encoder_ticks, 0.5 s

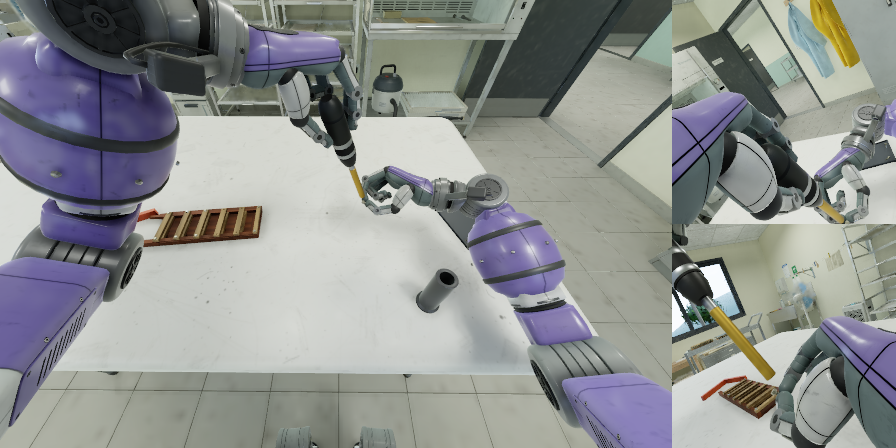R joints 55 27 -14 93 103 -65 -7, 510 -53 910, -30 85 -43, 82 46 34, 0, tips 18 38 106, 19 51 108, 7 44 69, -10 41 62. L joints 88 26 -26 125 66 -84 16, 476 -3 1088, 21 -37 -90, -53 73 -43, 22, tips 15 -25 124, 24 -62 125, 6 -61 126, -10 -43 56. Torso joints 360. Base. Head 0 50. Camera 183 0 1235, 64 0 -77, 0 -100 0
2671,2357,1885,3108,3225,1305,1970,0,18,38,106,19,51,108,7,44,69,-10,41,62,3048,2342,1750,3470,2797,1092,2234,22,15,-25,124,24,-62,125,6,-61,126,-10,-43,56,360,0,0,2048,2048,2617

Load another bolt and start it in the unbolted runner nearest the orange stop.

2697,2327,1889,3033,3285,1255,1933,0,18,39,106,20,50,107,7,44,70,-10,41,61,3049,2342,1750,3470,2798,1091,2234,7,17,-47,117,22,-52,122,5,-49,120,-10,-43,56,360,0,0,2048,2048,2617
